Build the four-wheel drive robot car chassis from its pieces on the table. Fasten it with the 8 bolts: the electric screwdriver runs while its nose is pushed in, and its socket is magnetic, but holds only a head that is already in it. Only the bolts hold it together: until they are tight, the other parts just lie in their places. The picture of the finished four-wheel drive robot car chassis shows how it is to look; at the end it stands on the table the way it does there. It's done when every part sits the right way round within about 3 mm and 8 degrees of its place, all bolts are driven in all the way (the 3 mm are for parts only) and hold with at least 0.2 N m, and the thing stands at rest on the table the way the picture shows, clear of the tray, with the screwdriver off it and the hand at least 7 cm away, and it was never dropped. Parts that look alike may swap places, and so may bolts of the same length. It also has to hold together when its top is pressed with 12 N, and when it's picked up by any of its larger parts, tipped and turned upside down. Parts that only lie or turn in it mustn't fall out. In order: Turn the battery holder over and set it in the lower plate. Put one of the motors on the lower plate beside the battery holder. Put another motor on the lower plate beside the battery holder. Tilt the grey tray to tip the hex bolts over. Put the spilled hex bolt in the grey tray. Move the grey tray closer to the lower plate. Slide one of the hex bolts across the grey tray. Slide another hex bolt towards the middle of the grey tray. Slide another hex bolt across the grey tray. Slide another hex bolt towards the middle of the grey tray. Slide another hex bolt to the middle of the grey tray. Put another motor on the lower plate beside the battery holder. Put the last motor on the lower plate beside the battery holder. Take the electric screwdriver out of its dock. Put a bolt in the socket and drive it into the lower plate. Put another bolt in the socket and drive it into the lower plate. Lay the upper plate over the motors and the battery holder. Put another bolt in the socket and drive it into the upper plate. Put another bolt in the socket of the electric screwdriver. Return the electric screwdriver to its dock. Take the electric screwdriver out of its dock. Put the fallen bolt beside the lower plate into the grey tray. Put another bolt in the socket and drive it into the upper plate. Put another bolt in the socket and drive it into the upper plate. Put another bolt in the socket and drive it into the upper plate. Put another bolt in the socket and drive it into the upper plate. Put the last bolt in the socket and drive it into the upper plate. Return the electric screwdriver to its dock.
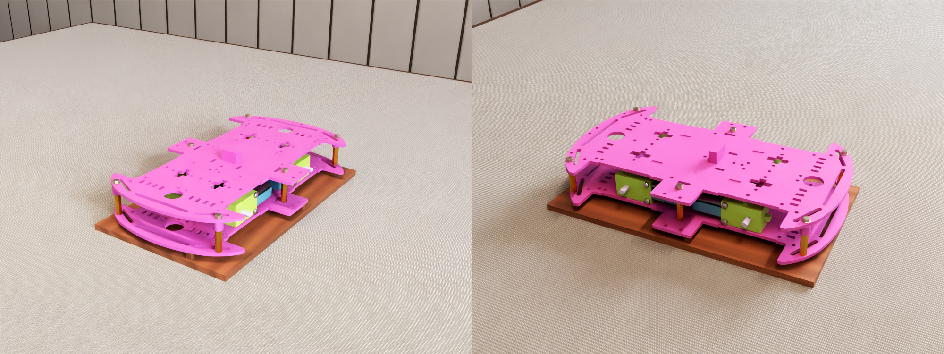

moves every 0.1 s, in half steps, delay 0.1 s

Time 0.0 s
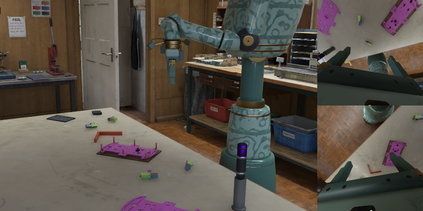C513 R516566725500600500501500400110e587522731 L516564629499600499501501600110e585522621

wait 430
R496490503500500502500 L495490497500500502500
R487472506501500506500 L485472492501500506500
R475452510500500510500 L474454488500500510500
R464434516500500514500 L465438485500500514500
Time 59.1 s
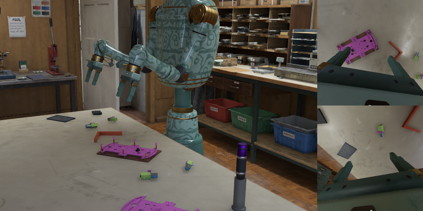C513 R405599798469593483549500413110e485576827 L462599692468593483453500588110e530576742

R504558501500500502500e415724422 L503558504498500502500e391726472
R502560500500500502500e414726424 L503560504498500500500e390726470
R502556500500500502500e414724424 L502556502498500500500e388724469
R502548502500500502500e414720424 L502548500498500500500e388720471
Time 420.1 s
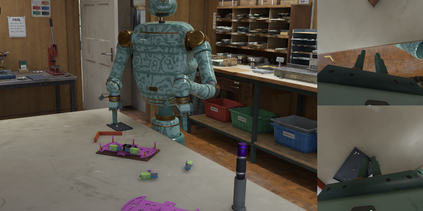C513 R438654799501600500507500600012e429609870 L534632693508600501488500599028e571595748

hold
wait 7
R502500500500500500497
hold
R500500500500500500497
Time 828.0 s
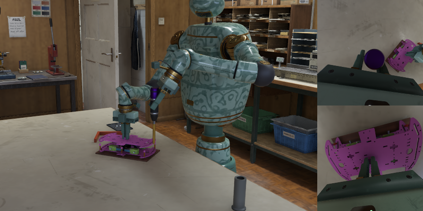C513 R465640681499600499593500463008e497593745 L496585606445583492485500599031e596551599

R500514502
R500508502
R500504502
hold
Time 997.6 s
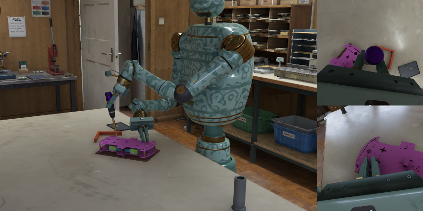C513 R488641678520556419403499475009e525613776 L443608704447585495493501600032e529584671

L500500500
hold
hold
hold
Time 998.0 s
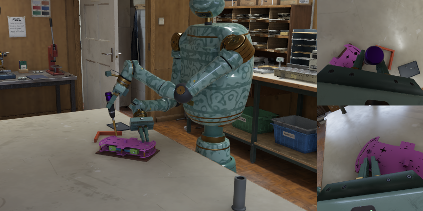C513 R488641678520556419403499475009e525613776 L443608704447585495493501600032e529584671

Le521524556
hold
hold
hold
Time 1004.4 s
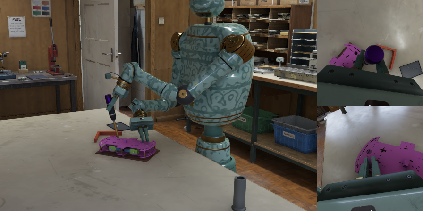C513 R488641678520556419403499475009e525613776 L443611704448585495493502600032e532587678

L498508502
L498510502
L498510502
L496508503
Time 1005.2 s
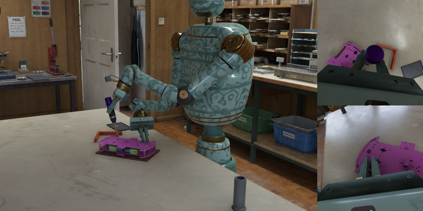C513 R488641678520556419403499475009e525613776 L443615704449586495493502600032e533588678

hold
hold
hold
hold
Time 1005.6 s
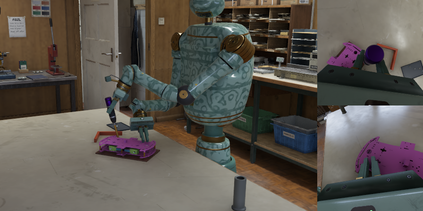C513 R488641678520556419403499475009e525613776 L443615704449586495493502600032e533588678

hold
hold
R500508502
hold
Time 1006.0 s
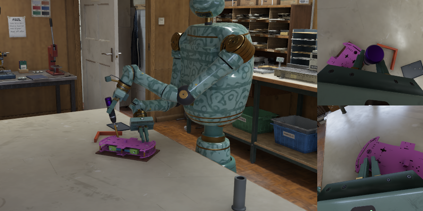C513 R488641678520556419403499475009e525613776 L443615704449586495493502600032e533588678

hold
hold
hold
hold
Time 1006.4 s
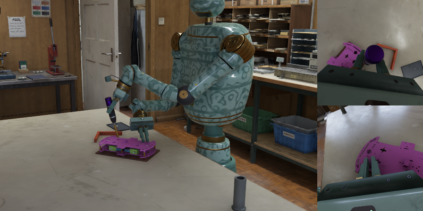C513 R488641678520555419403499475009e525613776 L443615704449586495493502600032e533588678

hold
hold
hold
hold
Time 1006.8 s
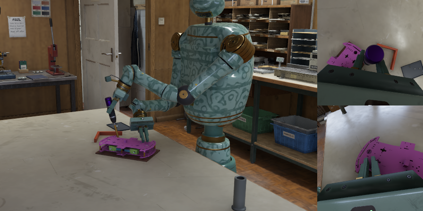C513 R488641678520555419403499475009e525613776 L443615704449586495493502600032e533588678

L496494501e500500488
L498490500
L498488502e498498484
L498488502
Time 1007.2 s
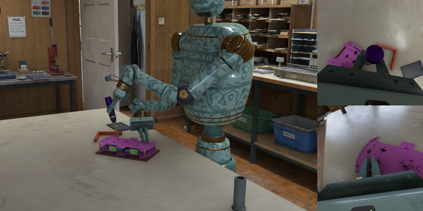C513 R488641678520555419403499475009e525613776 L443614704448586495493502600032e532587676

L496486501e494492485
L496486501
L498482500e494492485
L500478500
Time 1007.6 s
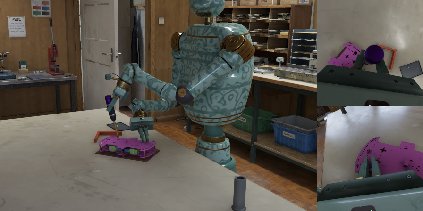C513 R488641678520555419403499475009e525613776 L443612704448585495493501600032e531586674

L500478500e494490485
L500478500
L500478498e492488489
L500480500
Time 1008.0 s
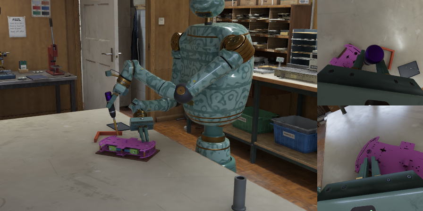C513 R488641678520555419403499475009e525613776 L443607704447585495493501600032e529583671

L500486498e495492491
hold
hold
hold
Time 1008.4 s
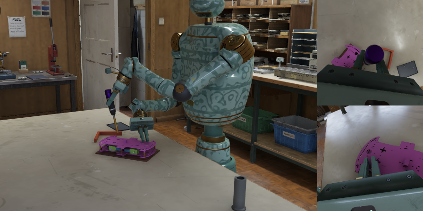C513 R488641678520555419403499475009e525613776 L443605704447585495493501600032e528582670

hold
hold
hold
hold
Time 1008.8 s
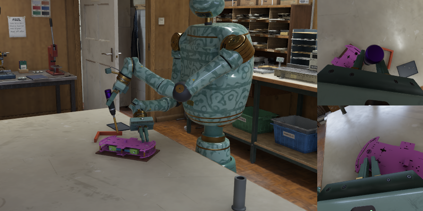C513 R488641678520555419403499475009e525613776 L443605704447585495493501600032e528582670

hold
hold
hold
hold
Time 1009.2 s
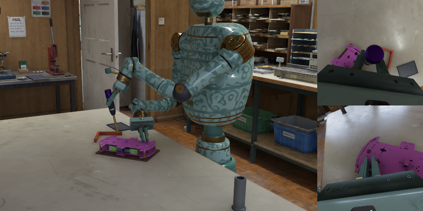C513 R488641678520555419403499475009e525613776 L443605704447585495493501600032e528582670

hold
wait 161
R502502502 L500488502
R500488502 L500468502
R500478500 L500454502e484476490
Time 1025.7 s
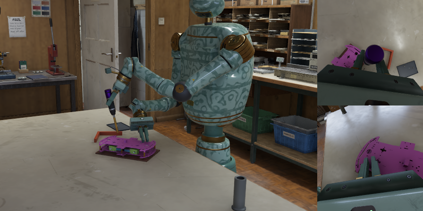C513 R488641678520556420403499475009e525613776 L443603704447585495493501600032e527582671

R502474500 L500454502
R502480500 L500466498e489480492
L500482500
hold
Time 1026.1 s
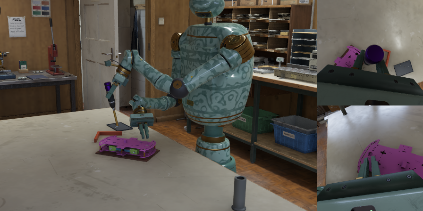C513 R488637678520557420403499475009e524613776 L442595704447585495493501600032e525577669

hold
hold
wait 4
B500502502
B499504505
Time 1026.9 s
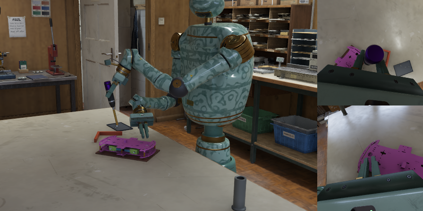C513 R488637678520556420403499475009e524613776 L442595704447585495492501600032e525577668

B499503504
hold
hold
hold
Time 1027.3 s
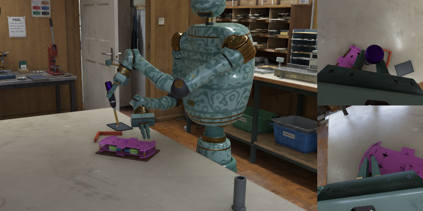C513 R489637677520556420403499474009e525613775 L443595702447585495492501600032e526577667

hold
hold
hold
hold
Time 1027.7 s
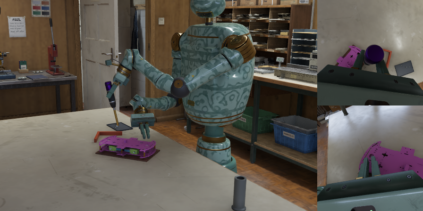C513 R489637677520556420403499474009e525613775 L443595702447585495492501600032e526577667

hold
hold
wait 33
R496496511503498504500 L509498493500498500500
R486492530507496509500 L522496474500494500500
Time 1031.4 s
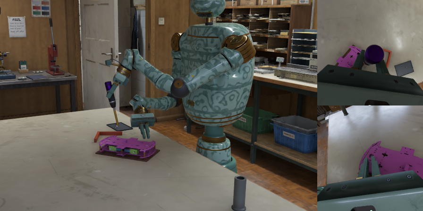C513 R489637677520557420403499474009e524613776 L444595702447585495492501600032e526578667

R474488553510492513500 L536496456498490502500
R464484570515488518500 L547494436498486502500
R458480581517488522500 L553494425498482502500
R454478584519488521500e454484554 L557496422496482501500
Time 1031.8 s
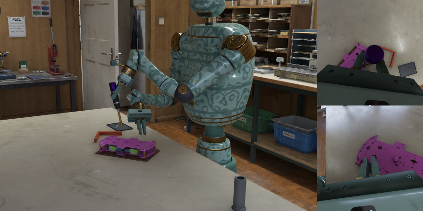C513 R481633692517568429407489466009e516612786 L454594689447584489481501598032e534586661

R451478586519486521500 L561496422496482501500
R449480587520486523500 L561496422498482502500e546534469
R449480589520486523500 L561498422498480502500
R453478588519486521500e462472556 L561498424496480501500
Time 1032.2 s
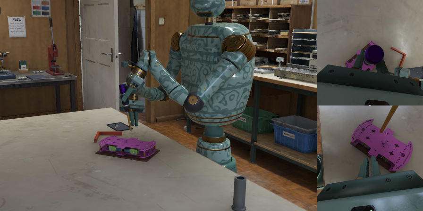C513 R471629709512579439412479456009e506606799 L465594673447583481470502595032e544594654

R454478586517486522500 L561496426496482501500
R454478584520486523500 L563494424496482503500e546526485
R451476586520486523500 L563494420498480502500
R453474588519486521500e476460554 L561496420498480500500
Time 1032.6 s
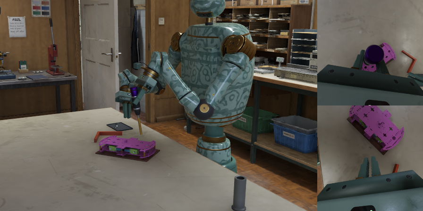C513 R461625728503588452422472444009e499599811 L479593657449581473457503590032e554600651

R451474590519486521500 L561496420496482501500
R453476588520486523500e489464550 L561494422496482503500e544516481
R452482584520488523500 L563492422498480502500
R448492585520488523500e503474536 L561494422498480500500e544508481
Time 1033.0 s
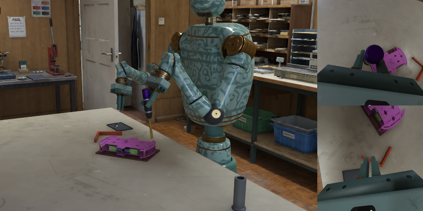C513 R450619748491593465434468432009e497590822 L492592640452580465445504583032e564604648

R450514568517488520500 L559494422496482501500
R461548534512492512500 L561494420496482503500
R475566506 L561494420498482502500
R487556492503500504500e516532471 L559492422498482502500
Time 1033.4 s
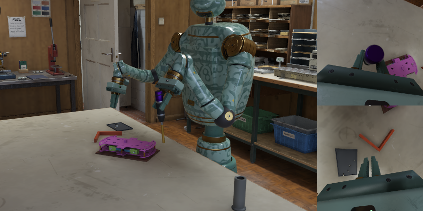C513 R440627759482595474443469424009e500592822 L507591620456579456433504574032e575604640

R495538491 L559492424496482503500
L561494426496482501500
L561494426496482501500
R500500500500500500500 L560496426498482502500
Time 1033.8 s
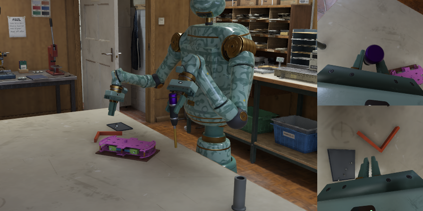C513 R439632758481595475443468424009e501595820 L520590603462577449423504564032e587602634

L561498426498482502500
L560498426496482503500
L560496426496482503500
L560494428496482503500
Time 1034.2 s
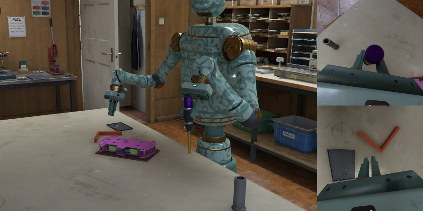C513 R439632758481595474443468424009e501595819 L531590588466576444416503554032e599599630

L562494428496482503500
L563494426498482500500
L565494423498482500500
L563496424496480503500
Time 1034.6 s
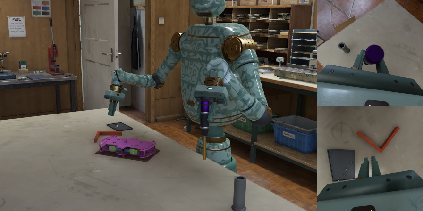C513 R439632758481595474443468424009e501595819 L545589572473574439409503542032e607596628

L561496426496480503500
L562494428498482502500
L562494430498484502500
L559494434496484503500
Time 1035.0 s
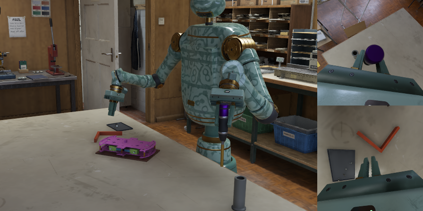C513 R439632758481595474443468424009e501595819 L560589553481573434404501528032e612593625

L550492444496486501500
L538494458498488500500
L524496472
L508496489500496500500
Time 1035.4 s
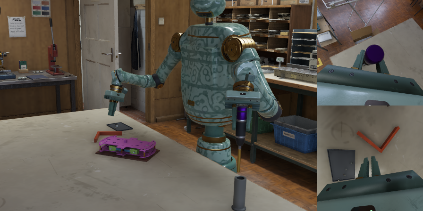C513 R439632758481595475443468424009e501595819 L569588542487572432402500520032e613591623

L502498500500498500500
hold
hold
hold
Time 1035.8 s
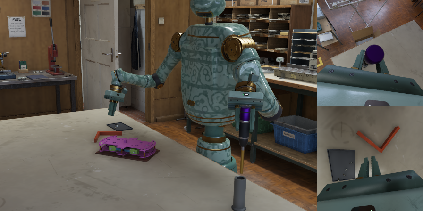C513 R439632758481595475443468424009e501595819 L569588542487572432402501519032e613591623

hold
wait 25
L498506502
L498516502
L498522502
